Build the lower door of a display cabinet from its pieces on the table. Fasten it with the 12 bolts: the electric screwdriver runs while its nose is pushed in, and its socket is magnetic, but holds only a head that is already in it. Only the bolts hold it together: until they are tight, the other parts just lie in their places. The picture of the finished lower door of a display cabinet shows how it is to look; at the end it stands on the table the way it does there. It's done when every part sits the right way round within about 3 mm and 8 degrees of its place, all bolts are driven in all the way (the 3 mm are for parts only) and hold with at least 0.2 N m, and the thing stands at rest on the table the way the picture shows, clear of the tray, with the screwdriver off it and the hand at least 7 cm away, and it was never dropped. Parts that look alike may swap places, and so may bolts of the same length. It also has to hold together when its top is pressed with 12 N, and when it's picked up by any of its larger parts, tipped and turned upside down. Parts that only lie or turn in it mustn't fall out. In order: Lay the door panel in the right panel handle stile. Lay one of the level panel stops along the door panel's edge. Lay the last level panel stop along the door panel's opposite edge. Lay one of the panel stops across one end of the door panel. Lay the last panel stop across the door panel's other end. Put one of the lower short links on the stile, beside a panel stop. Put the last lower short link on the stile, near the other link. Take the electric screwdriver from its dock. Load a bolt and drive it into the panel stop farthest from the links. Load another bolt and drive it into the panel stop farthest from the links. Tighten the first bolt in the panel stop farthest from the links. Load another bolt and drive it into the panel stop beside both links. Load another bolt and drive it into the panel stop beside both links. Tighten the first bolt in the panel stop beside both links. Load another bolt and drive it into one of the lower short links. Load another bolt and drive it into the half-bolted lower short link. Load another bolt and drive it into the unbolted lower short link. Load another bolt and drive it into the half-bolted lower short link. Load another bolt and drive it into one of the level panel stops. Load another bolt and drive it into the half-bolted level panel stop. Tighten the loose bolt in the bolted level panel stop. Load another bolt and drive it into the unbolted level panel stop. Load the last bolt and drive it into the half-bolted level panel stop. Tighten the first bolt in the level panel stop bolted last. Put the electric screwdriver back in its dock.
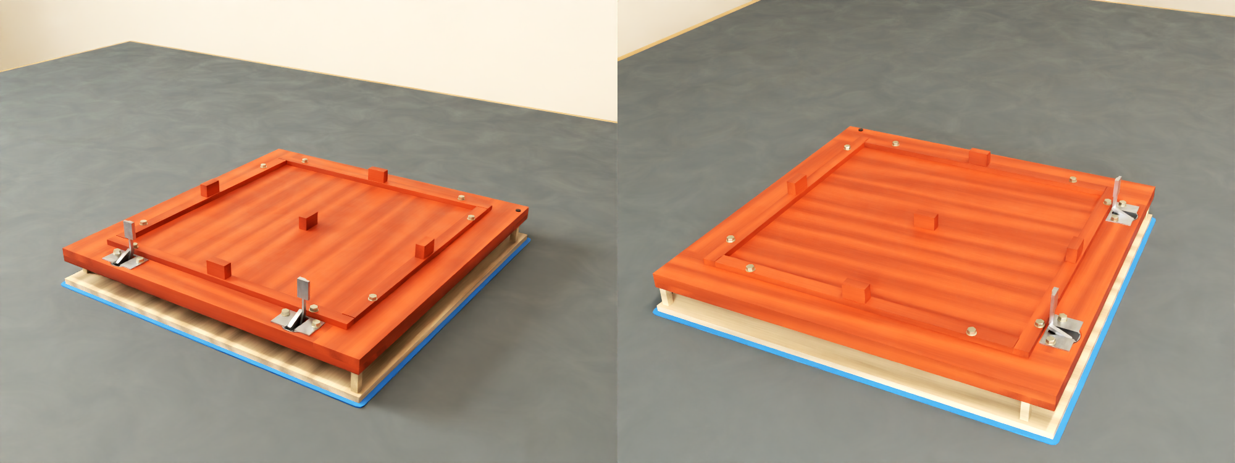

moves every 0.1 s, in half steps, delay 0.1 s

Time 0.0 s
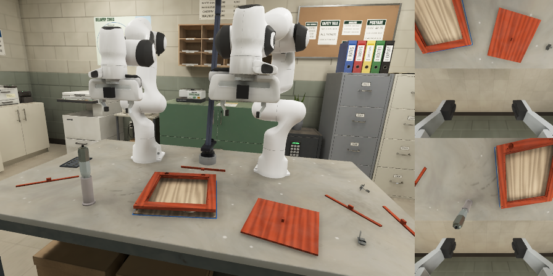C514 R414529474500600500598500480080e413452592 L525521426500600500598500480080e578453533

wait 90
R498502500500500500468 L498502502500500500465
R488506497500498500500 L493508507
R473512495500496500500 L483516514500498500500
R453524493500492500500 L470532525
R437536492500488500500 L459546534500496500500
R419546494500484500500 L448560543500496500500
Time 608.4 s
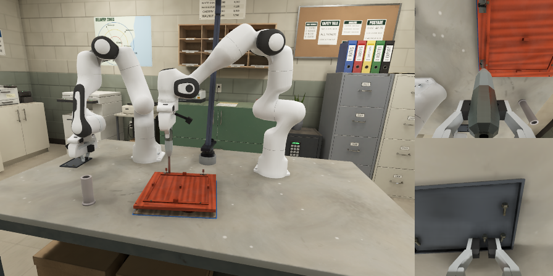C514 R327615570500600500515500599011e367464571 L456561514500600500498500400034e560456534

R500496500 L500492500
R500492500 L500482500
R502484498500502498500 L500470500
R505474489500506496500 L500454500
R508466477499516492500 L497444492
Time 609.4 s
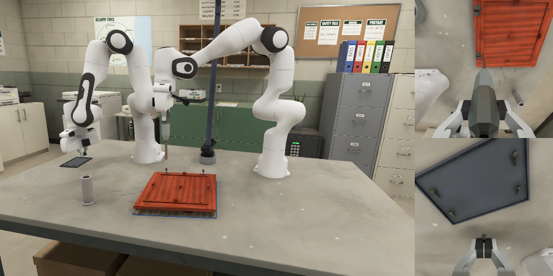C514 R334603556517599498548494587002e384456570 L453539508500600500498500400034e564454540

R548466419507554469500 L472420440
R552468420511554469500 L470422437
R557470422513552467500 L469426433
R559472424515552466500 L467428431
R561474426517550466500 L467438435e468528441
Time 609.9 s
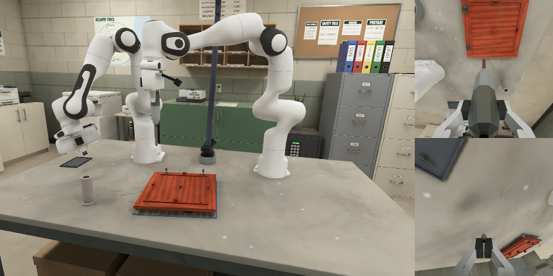C514 R347594535541591493579468552002e391454572 L445518491500600500498500400034e560457531

R563474427521550466500 L470448439
R565474431523548466500 L477460450
R567476431525546465500 L482472466
R570478433526544463500 L490486481
R570476433530542463500
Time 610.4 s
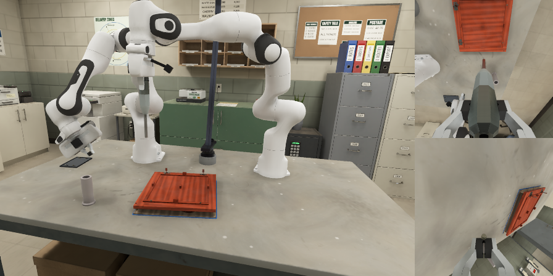C514 R365588517563577489578437504002e393454569 L439507478500600500498500400034e552464519

R570476437532540463500
R572478439535540464500
R576478440536538462500 L500496500
R579478442536534462500
R579478446538530462500
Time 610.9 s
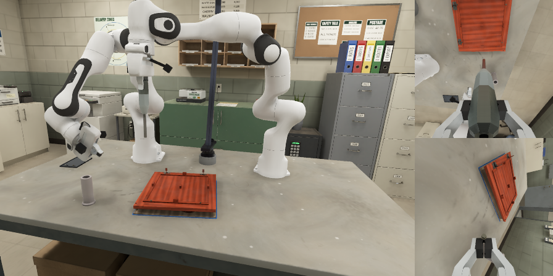C514 R384581501580558485547423456002e393456562 L439507478500600500498500400034e552465518

R579478448540530462500
R581476450542528462500
R584476453544524461500
R584474455544520461500
R584474459546518461500
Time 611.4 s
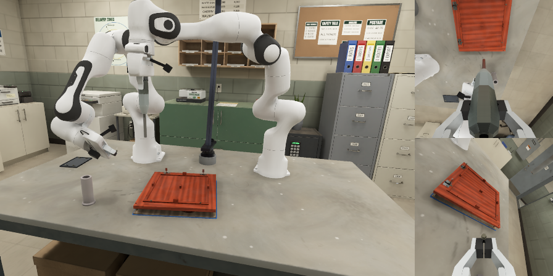C514 R406575488592535483508440420002e394458555 L439507478500600500498500400034e551465518

R585470463546516461500
R585470469548514461500
R584468474546512461500
R582466478541508466500
R571466483531506473500
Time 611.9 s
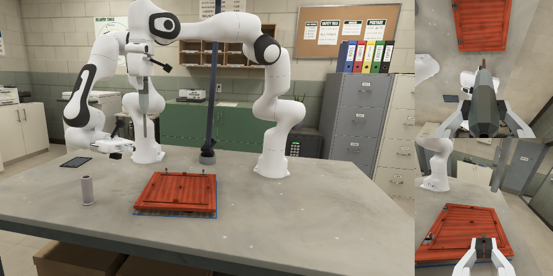C514 R429567480598510481483483403002e396459550 L439507478500600500498500400034e551465518

R555470486522504480500
R537478490513502487500
R523486494
R510492497
R502496500
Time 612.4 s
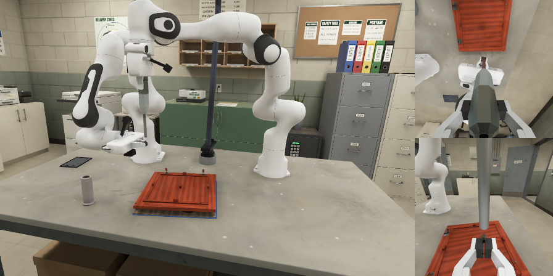C514 R440561478598500481481500402002e400459550 L439507478500600500498500400034e551465518

hold
hold
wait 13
R500498500502500500509
R500492500500500500500
R500488500
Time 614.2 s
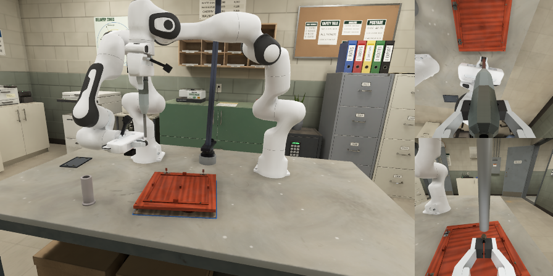C514 R440560478598500480480500402002e400459550 L439507478500600500498500400034e552465518

R500486500500500500509
R500490500500500500500
R500492500
R500494500
hold
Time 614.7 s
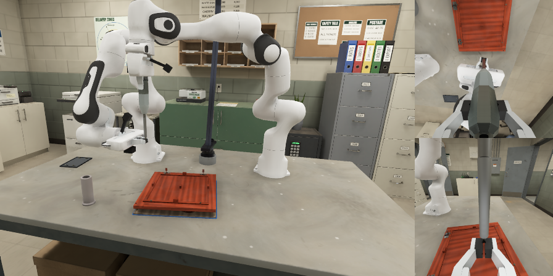C514 R440557478598500480480499402003e401457553 L439507478500600500498500400034e551465518

R500496500
R500496500
R500494500
hold
R500498500500500500509
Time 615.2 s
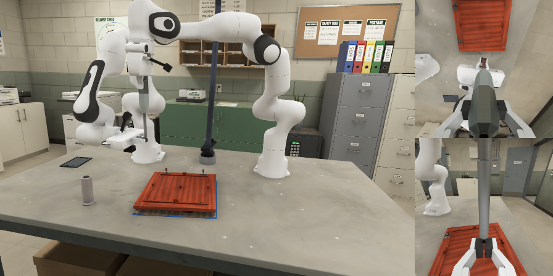C514 R440557478598500480480500402003e401457554 L439506478500600500498500400034e551465518

hold
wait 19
L500500500500516500500
L500500500500542500500
L500502500500566500500
L500502500500576500500
